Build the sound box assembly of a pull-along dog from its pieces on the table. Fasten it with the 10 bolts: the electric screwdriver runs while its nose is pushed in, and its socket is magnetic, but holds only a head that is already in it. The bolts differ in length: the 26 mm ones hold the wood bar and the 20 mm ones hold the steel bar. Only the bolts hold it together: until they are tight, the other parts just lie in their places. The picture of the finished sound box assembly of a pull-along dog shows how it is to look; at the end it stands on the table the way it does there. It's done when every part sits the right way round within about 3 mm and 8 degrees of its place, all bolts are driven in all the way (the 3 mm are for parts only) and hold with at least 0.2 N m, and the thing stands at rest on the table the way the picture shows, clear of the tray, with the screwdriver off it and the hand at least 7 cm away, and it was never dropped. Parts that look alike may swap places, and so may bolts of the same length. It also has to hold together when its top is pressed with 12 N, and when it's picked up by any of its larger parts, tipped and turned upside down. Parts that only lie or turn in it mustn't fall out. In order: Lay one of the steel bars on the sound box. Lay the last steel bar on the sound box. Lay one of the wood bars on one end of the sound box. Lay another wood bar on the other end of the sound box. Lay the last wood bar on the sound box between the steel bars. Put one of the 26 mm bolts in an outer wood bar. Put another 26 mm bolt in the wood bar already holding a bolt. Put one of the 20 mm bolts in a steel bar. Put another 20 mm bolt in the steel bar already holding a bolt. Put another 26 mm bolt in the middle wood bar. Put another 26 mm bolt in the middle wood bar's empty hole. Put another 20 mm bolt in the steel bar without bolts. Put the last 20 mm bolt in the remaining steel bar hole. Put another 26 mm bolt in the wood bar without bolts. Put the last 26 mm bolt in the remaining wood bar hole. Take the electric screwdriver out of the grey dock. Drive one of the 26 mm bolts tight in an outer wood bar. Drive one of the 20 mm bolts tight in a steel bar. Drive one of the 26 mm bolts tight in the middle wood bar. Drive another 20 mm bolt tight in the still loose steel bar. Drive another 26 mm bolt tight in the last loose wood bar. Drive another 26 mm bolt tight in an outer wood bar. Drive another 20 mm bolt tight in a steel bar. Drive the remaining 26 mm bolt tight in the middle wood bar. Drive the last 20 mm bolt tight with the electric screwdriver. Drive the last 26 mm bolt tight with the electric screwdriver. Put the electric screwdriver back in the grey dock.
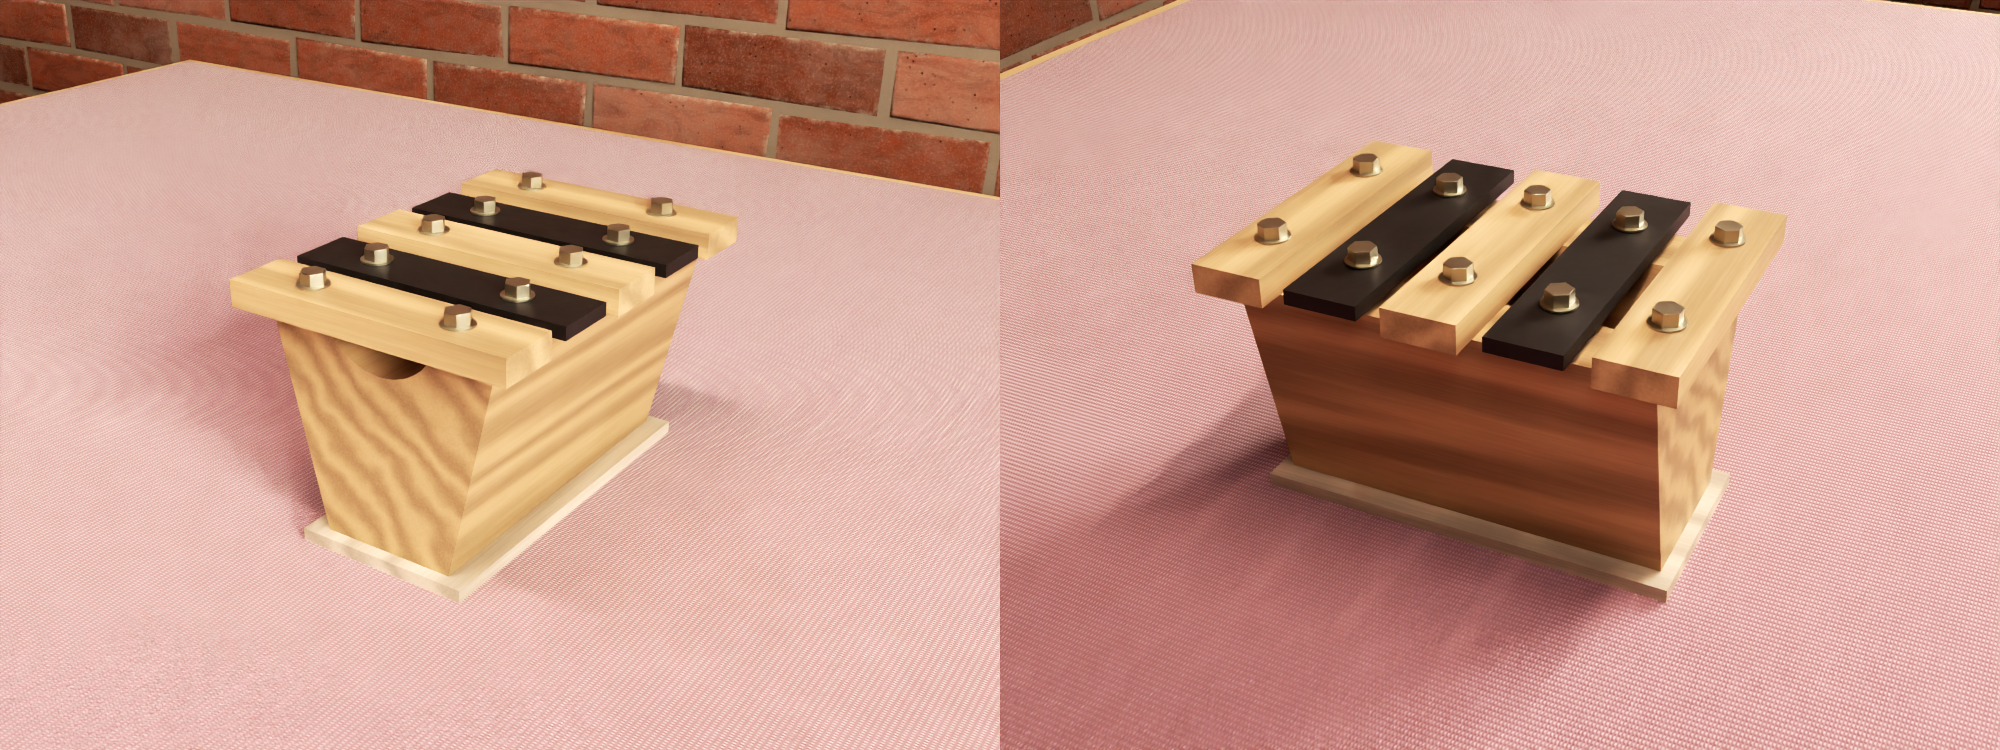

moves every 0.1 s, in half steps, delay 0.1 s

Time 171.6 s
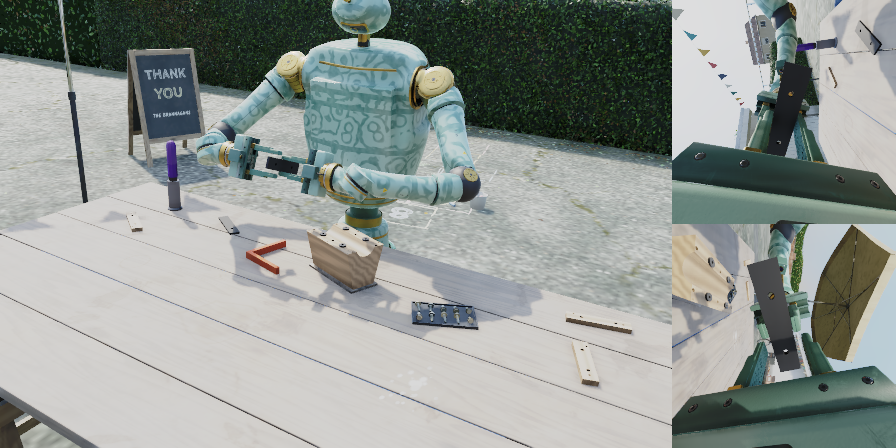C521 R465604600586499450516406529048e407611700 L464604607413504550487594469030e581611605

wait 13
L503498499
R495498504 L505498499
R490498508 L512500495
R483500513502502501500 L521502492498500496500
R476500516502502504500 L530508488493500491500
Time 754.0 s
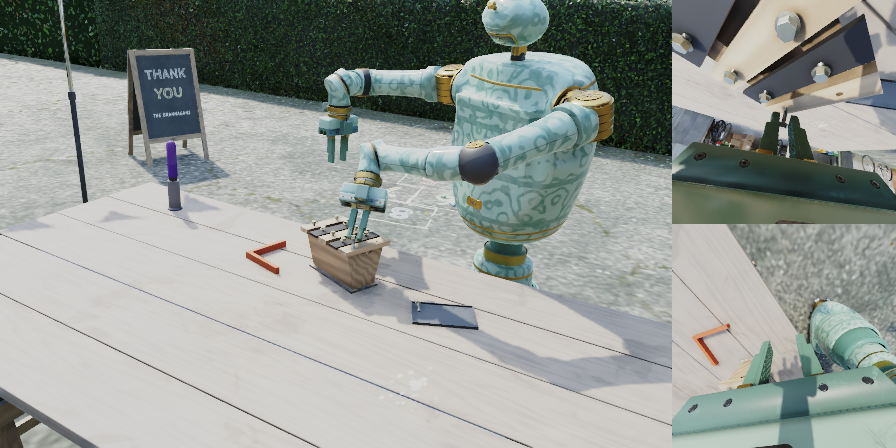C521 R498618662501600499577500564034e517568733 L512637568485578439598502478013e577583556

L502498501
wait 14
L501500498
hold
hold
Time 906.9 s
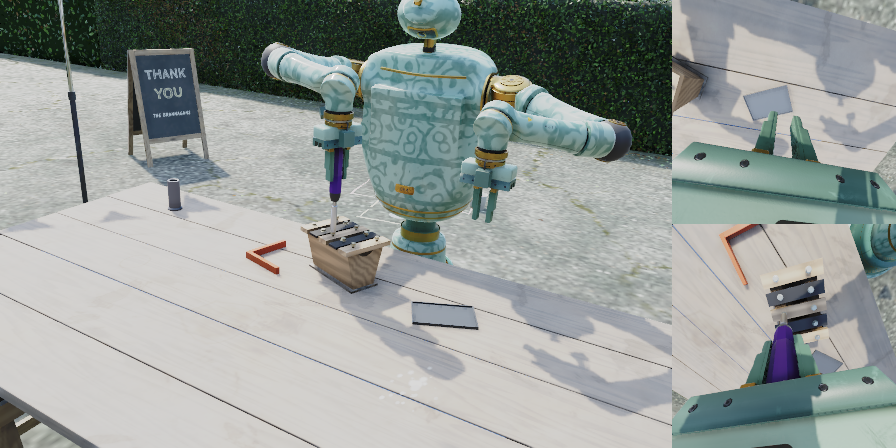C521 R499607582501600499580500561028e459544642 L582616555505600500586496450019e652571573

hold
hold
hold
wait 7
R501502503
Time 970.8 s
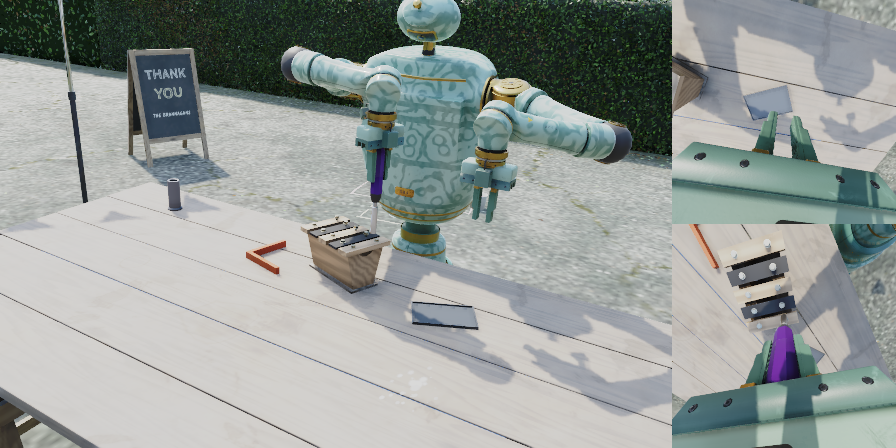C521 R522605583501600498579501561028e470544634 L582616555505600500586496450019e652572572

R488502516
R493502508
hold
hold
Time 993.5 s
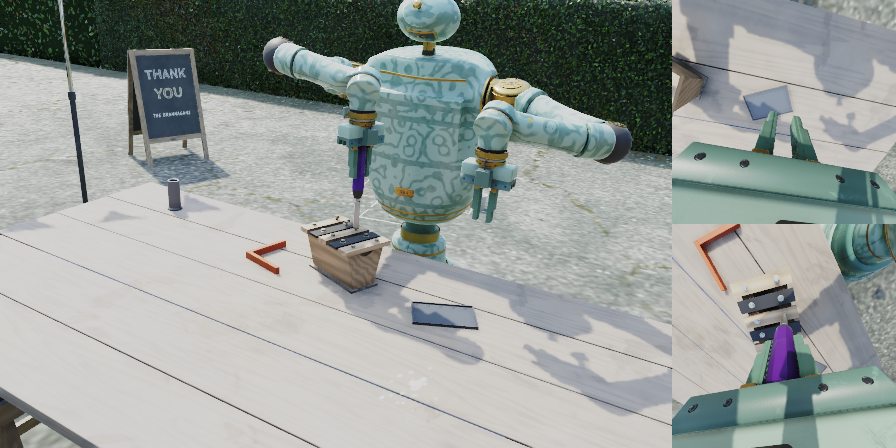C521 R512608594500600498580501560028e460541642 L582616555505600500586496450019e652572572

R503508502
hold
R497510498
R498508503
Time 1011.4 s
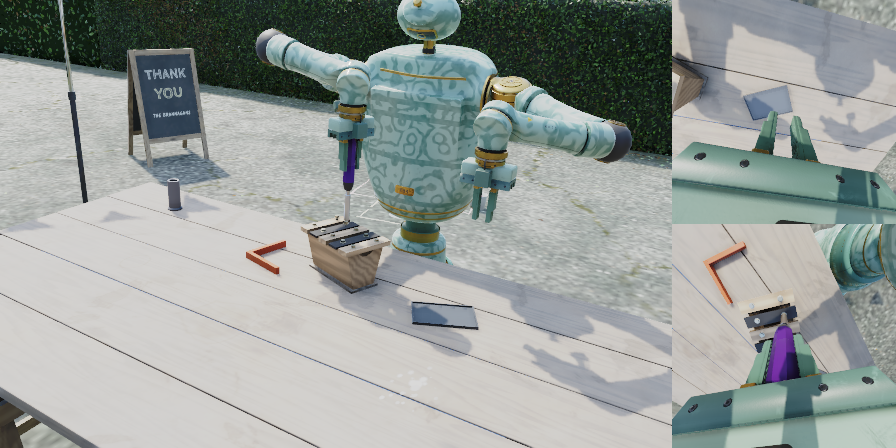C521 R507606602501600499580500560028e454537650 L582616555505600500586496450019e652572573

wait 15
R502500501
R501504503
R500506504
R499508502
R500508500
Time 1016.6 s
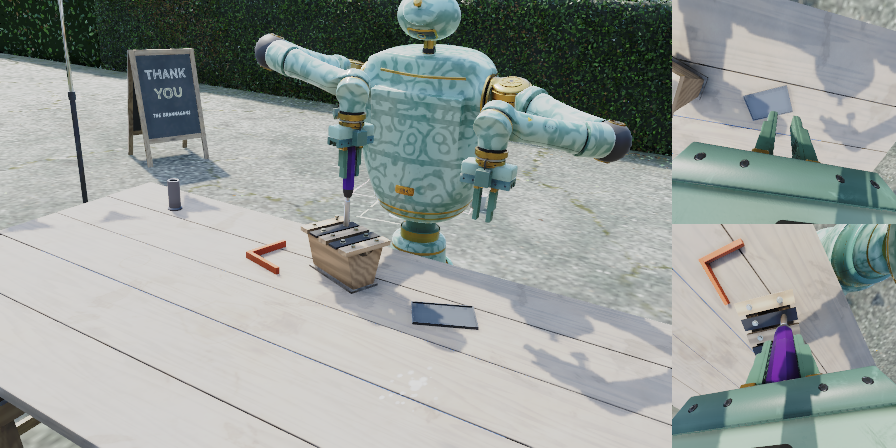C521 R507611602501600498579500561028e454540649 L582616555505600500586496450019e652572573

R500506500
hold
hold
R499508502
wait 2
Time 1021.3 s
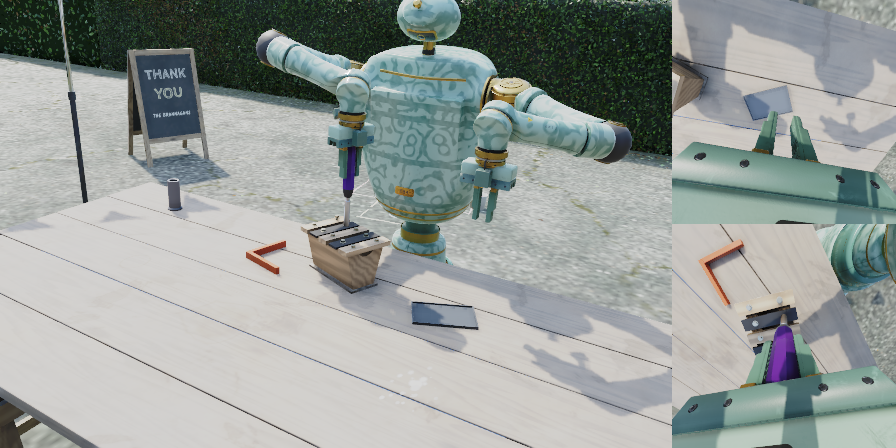C521 R507611602501600499580500561028e454537649 L582616555505600500586496450019e652572572

R499480502
R494470506
R487464514
R483474525
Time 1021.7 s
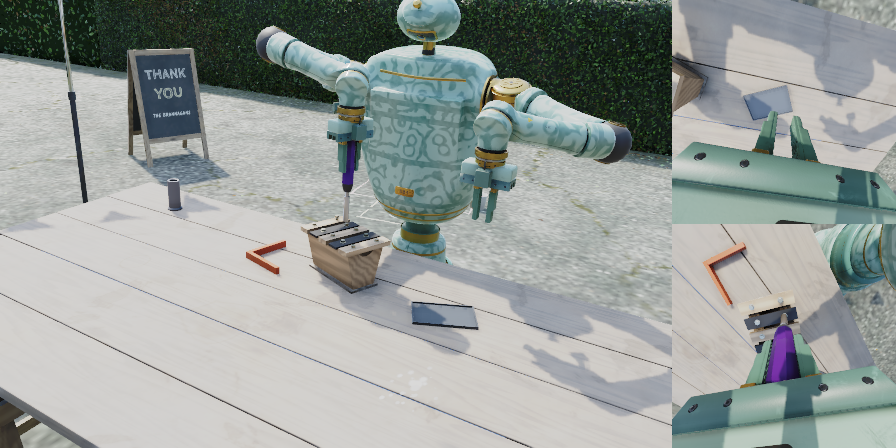C521 R506606603501600499580500560028e454535650 L582616555505600500586496450019e652572572

R479486532
R477496531
R480502526
R488504516
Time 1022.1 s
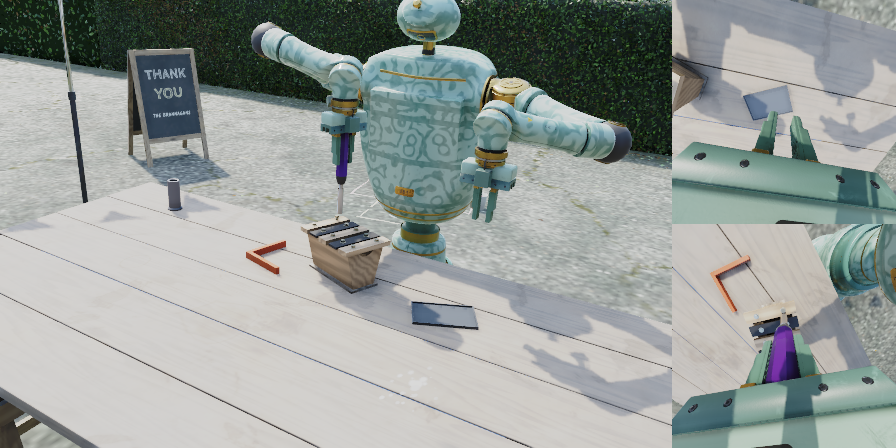C521 R501604609501600498580500560028e449533658 L582616555505600500586496450019e652572572

R493502508
R498500503
hold
hold
hold
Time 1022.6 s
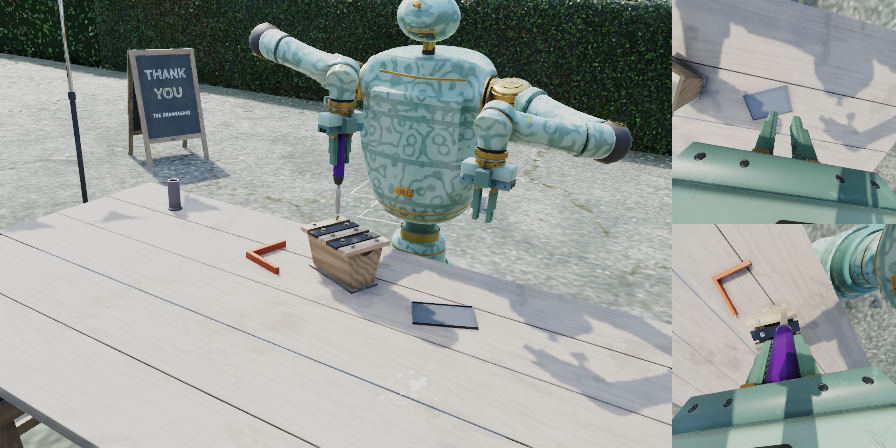C521 R500605610501600499580500560028e449534659 L582616555505600500586496450019e652572572

hold
hold
R499498502
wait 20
R502500501
R502506501
R502508501
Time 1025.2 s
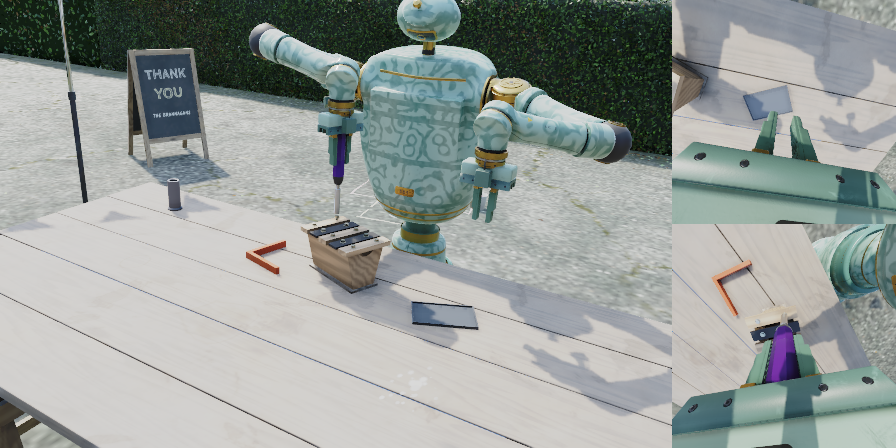C521 R500605610501600499580500560028e448534659 L582616555505600500586496450019e652572572

R502508501
R502508501
R499510502
hold
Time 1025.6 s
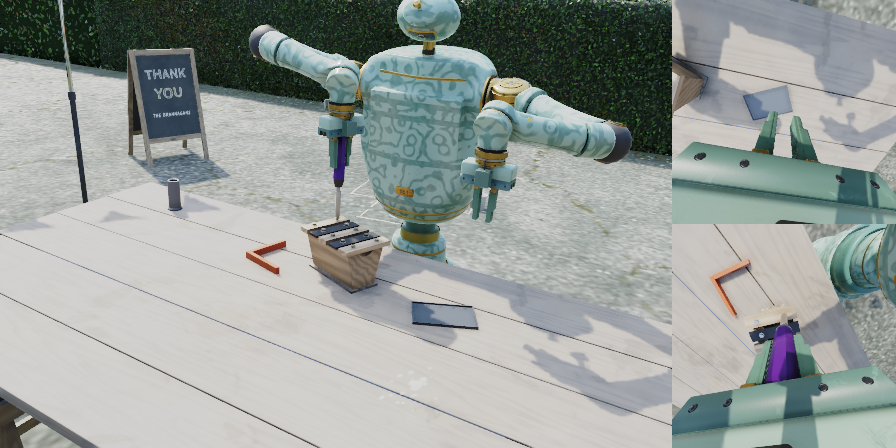C521 R500607610501600499580500560028e448535658 L582616555505600500586496450019e652572572

hold
hold
R500506500
hold
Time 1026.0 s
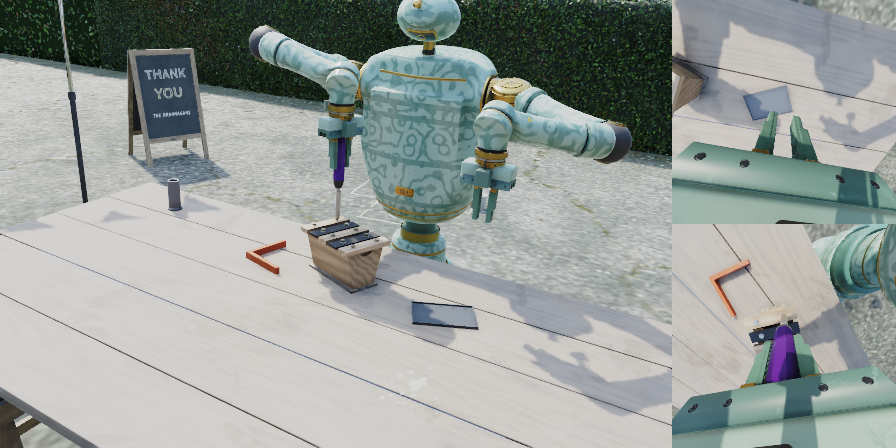C521 R501608611502600499580499561028e448536658 L582616555505600500586496450019e652572572

R498508503501500503500
hold
hold
R499506497
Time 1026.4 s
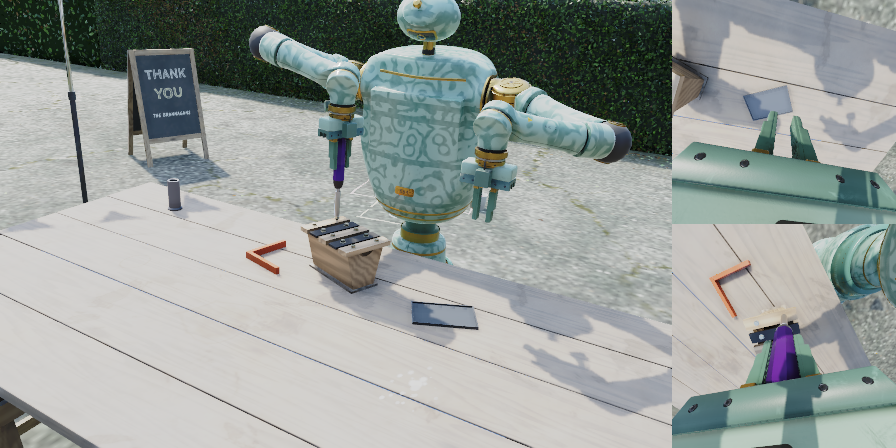C521 R500608611501600499580500561028e448535658 L582616555505600500586496450019e652572572

hold
hold
hold
R501506498
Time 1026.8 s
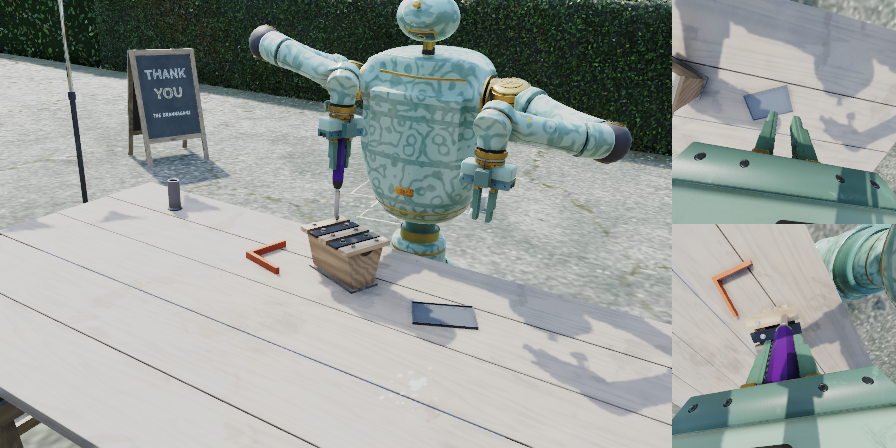C521 R500608611500600499580501561028e449535657 L582616555505600500586496450019e652572572

R497508498
hold
hold
hold
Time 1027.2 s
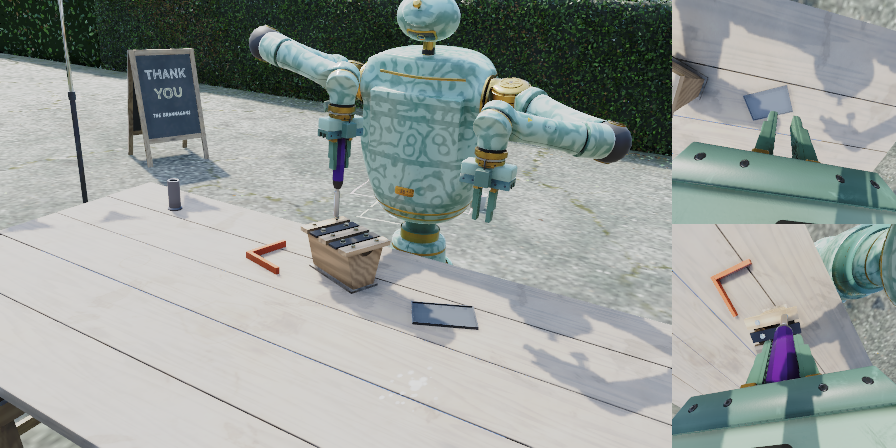C521 R500608611500600499580501561028e448535658 L582616555505600500586496450019e652572572

hold
hold
hold
hold
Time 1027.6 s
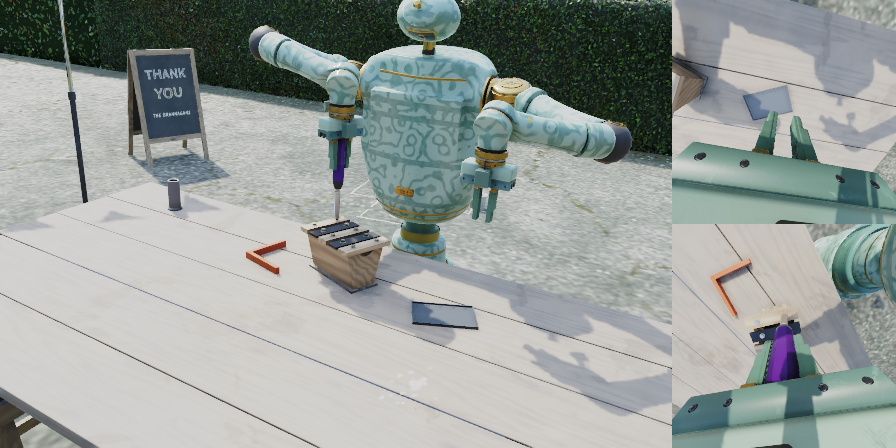C521 R500608611500600499580501561028e448535658 L582616555505600500586496450019e652572572

hold
R497508498
hold
hold
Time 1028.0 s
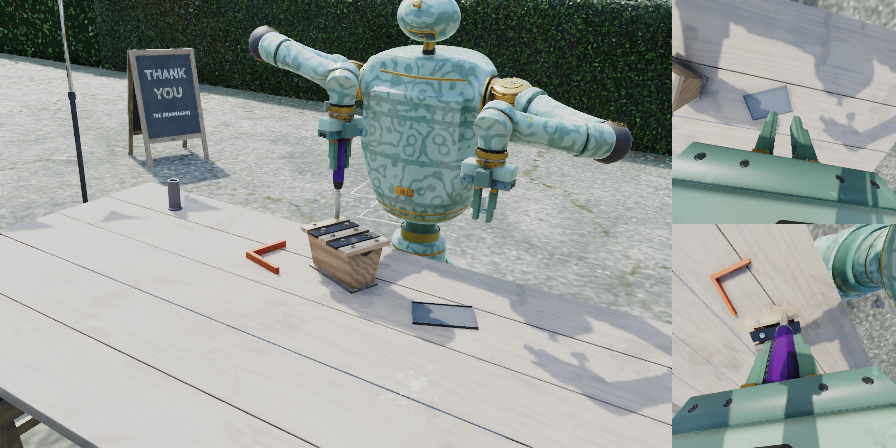C521 R500608611499600499579501561028e449535657 L582616555505600500586496450019e652572572

R501506498
R499506497
hold
hold
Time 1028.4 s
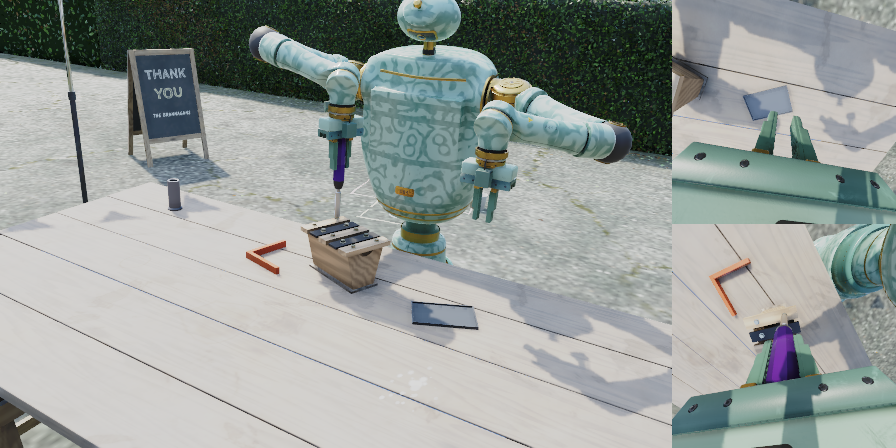C521 R500608610500600498580501561028e449535657 L582616555505600500586496450019e652572572

R502508501
hold
hold
hold
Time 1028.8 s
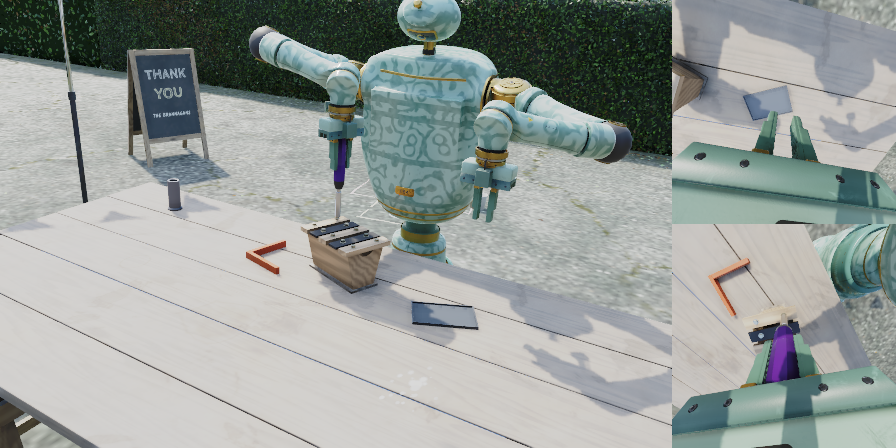C521 R500608610500600497580502561028e448535658 L582616555505600500586496450019e652572572

hold
R501506498
hold
hold
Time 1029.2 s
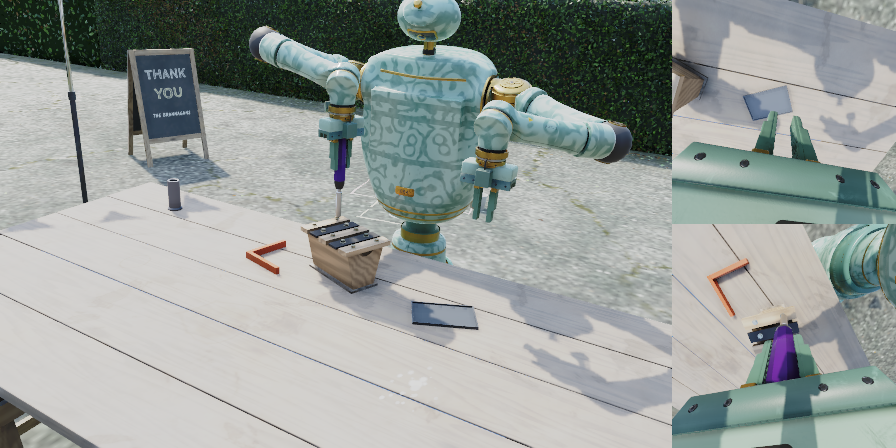C521 R500608610501600498580501561028e448535658 L582616555505600500586496450019e652572572

R502508504
hold
hold
hold
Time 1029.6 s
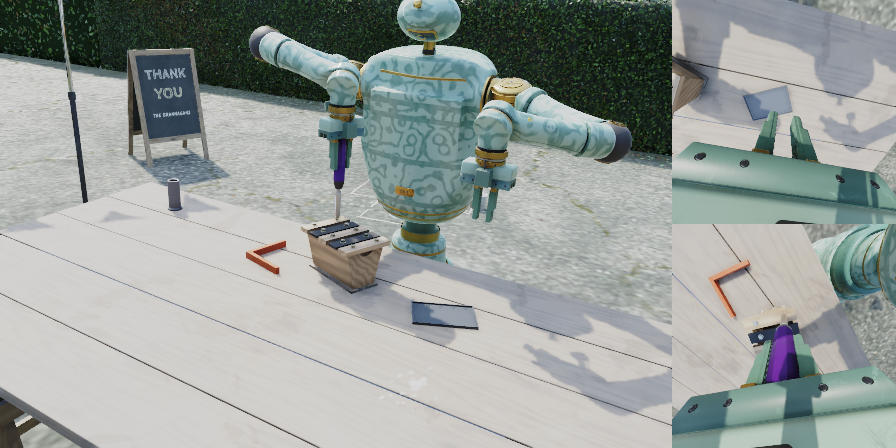C521 R501608610501600498580500561028e448536658 L582616555505600500586496450019e652572572

hold
R501508503
Re500498500
hold
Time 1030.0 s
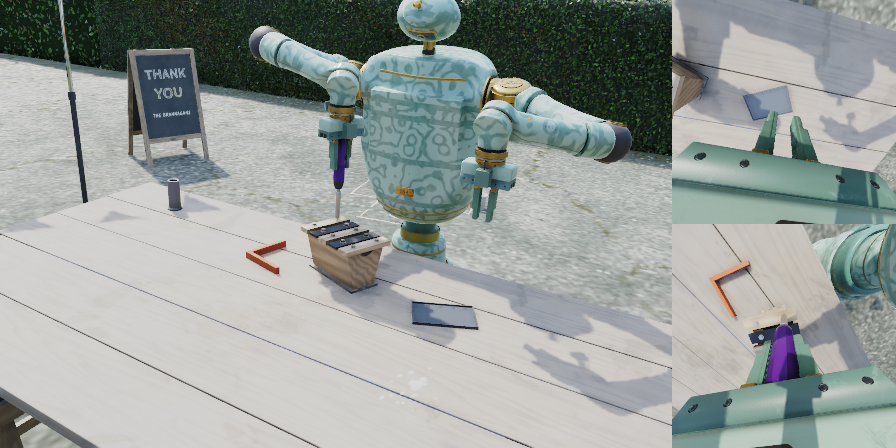C521 R501608611501600499580500561028e448535658 L582616555505600500586496450019e652572573

hold
hold
hold
R498510496
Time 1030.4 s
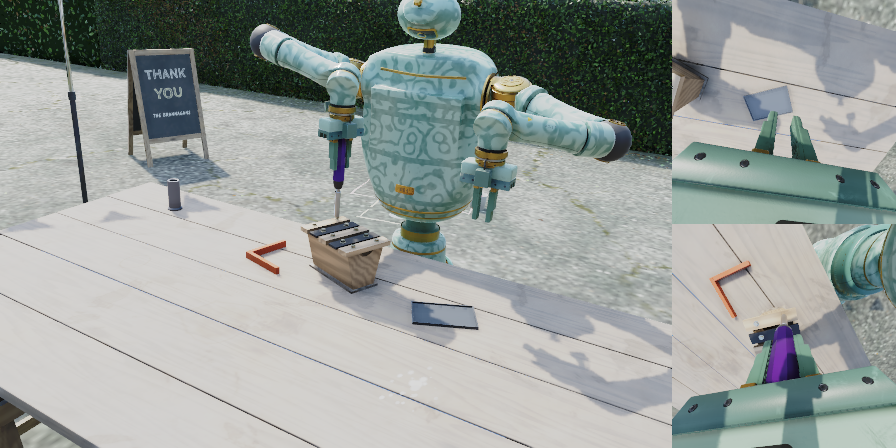C521 R501608611501600500579499561028e449534657 L582616555505600500586496450019e652572573

hold
R499506502
R500508500
R498506499
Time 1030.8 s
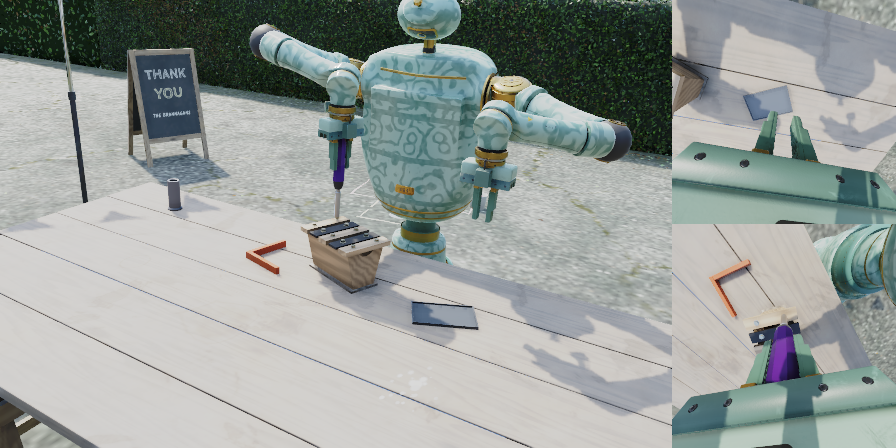C521 R501608611501600499580500561028e449535658 L582616555505600500586496450019e652572573

hold
hold
hold
hold
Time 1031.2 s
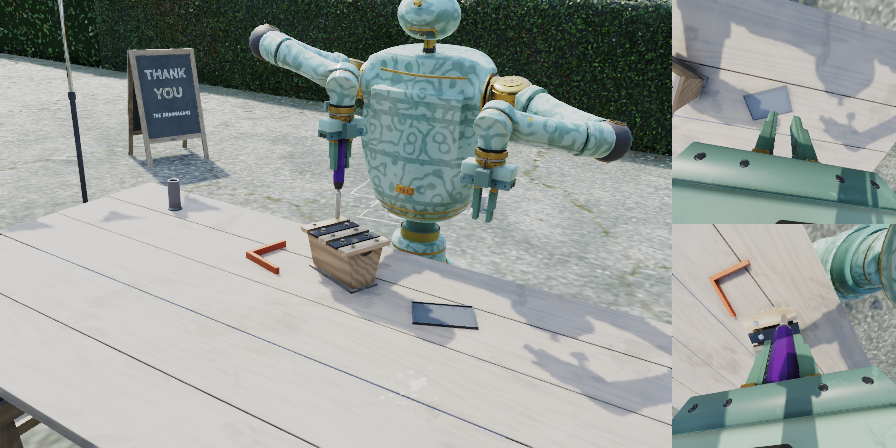C521 R501608611501600499580500561028e448535658 L582616555505600500586496450019e652572573

R499502502
R501498503
R500494500
R498492499
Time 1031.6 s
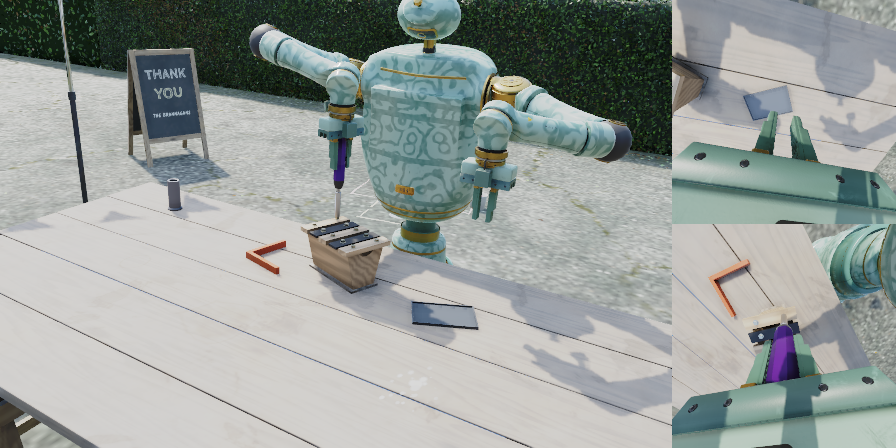C521 R501608611501600499580500561028e449534658 L582616555505600500586496450019e652572573

R498488499
R500482500
R502480501
R503482499
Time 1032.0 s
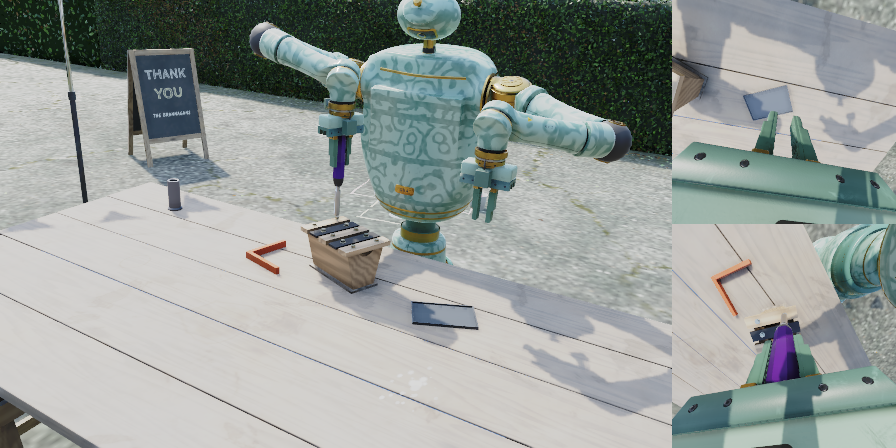C521 R500606610501600498580500561028e449533658 L582616555505600500586496450019e652572573

R501486498
R500488500
R501490503
R501494503
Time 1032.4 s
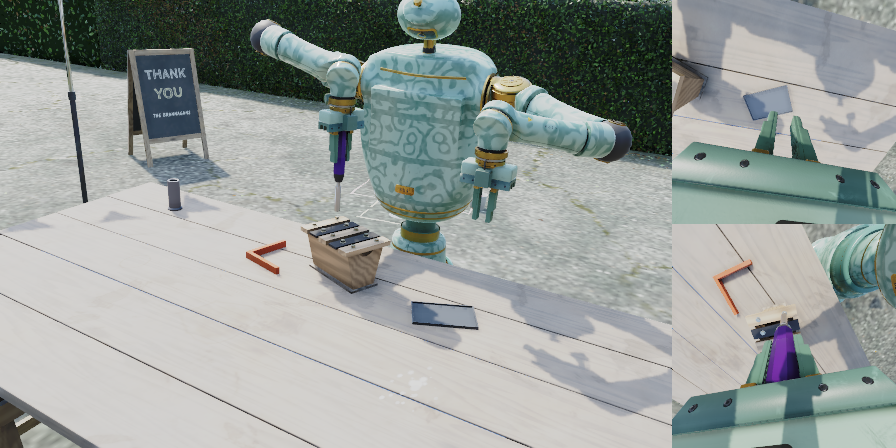C521 R500603610501600498580500561028e449531659 L582616555505600500586496450019e652572573

hold
hold
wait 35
R502500501
R502504501
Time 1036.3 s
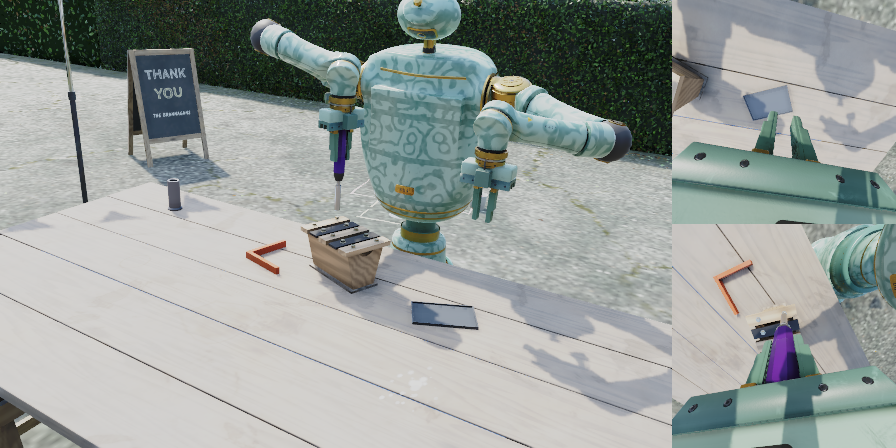C521 R500603610501600498580500561028e449531659 L582616555505600500586496450019e652572573

R500506500
R501508498500498500500
R501508498
R503508499
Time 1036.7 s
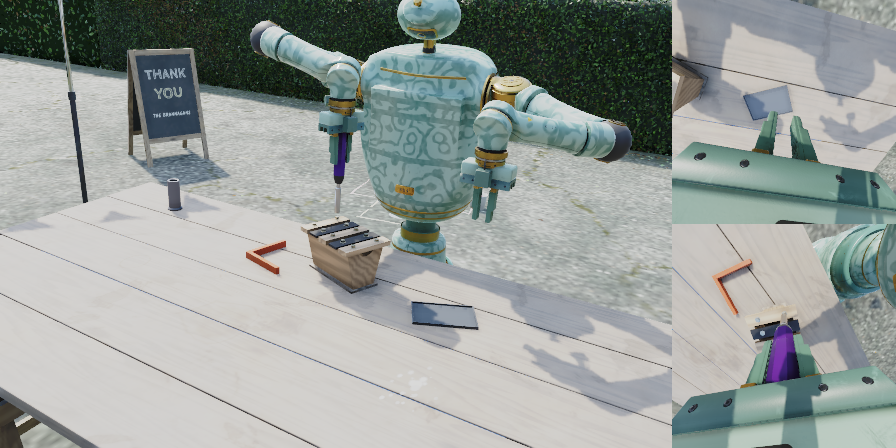C521 R501605610501600499579500561028e449532658 L582616555505600500586496450019e652572573

R502504501
R502500501
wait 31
R501500503
R502504504
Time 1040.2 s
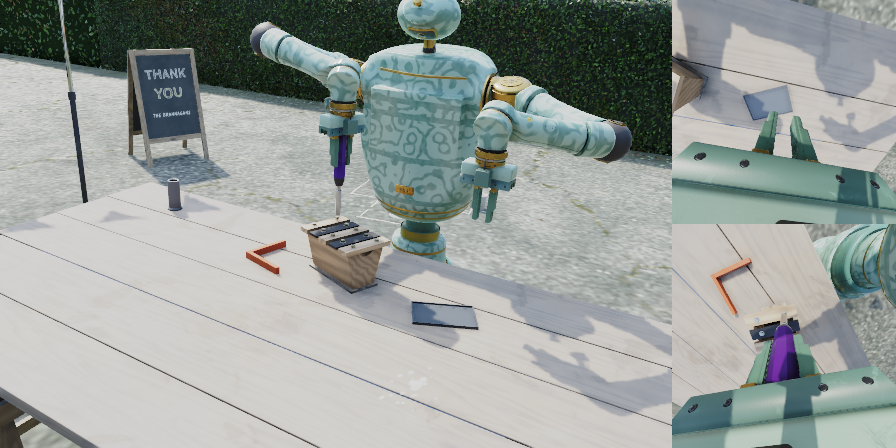C521 R501606610501600498579500561028e449533658 L582616555505600500586496450019e652572573

R502504501
R500502500
R499502502
hold
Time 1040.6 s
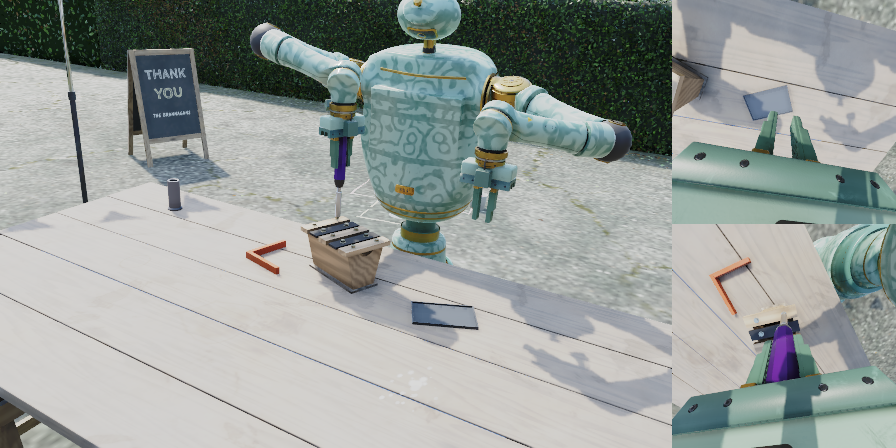C521 R501607610501600498579500561028e449534657 L582616555505600500586496450019e652572573

R498498503
R498496503
R498496503
hold
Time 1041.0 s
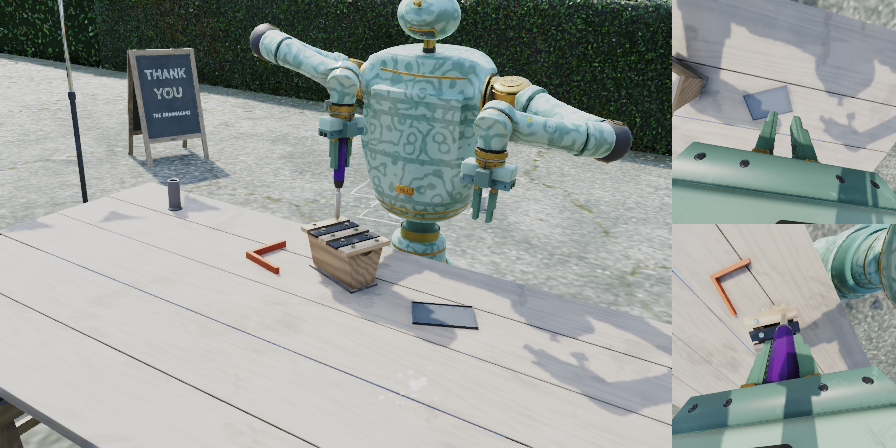C521 R501607610501600498579500561028e449534658 L582616555505600500586496450019e652572573

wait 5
R501498503
hold
hold
R500500500
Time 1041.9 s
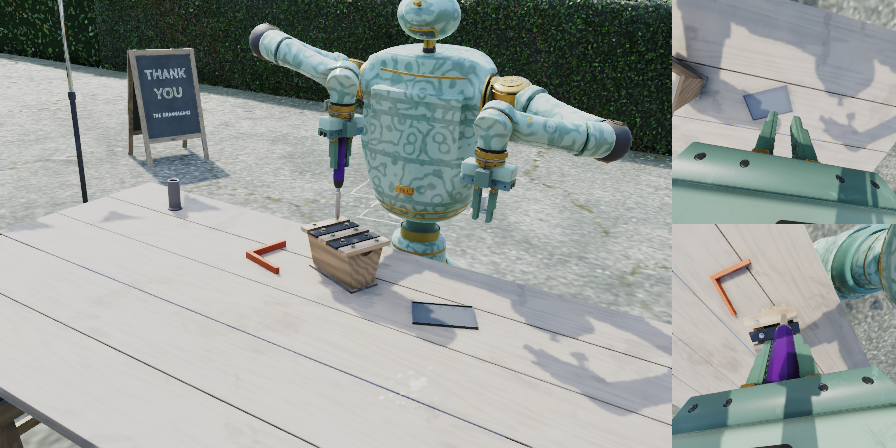C521 R500607611501600498579500561028e449534658 L582616555505600500586496450019e652572573

R500504500
R502508501
hold
R499506502
